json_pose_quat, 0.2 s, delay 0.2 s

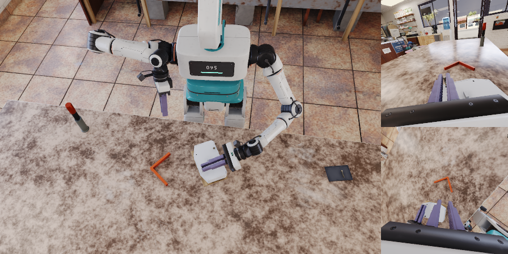R 337 -200 1089, 34 0 -94, -86 -39 -32, 21. L 494 -13 862, 32 -90 -31, -94 -34 1, 11. Base. Camera 1091 85 2176, -53 -12 -84, -11 99 -7
{"right": {"position": [0.337, -0.200, 1.089], "rotation": [0.097, -0.821, 0.543, -0.145], "gripper": 0.021}, "left": {"position": [0.494, -0.013, 0.862], "rotation": [0.340, 0.664, -0.465, 0.478], "gripper": 0.011}, "base": [0.000, 0.000, 0.000]}

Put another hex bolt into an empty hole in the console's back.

{"right": {"rotation": [0.097, -0.822, 0.543, -0.144]}, "left": {"position": [0.494, -0.013, 0.859], "rotation": [0.341, 0.665, -0.464, 0.476], "gripper": 0.000}}
